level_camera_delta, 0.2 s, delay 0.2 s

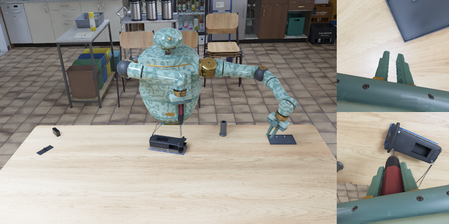R 33 856 1520, -1 100 2, -96 0 -29, 30. L 534 1007 1516, -32 94 10, 67 30 -68, 15. Base. Camera 1078, -2 48 87, 100 4 0

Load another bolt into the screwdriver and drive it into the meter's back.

R500499500500500500470 L568511506513422476500 B500500500
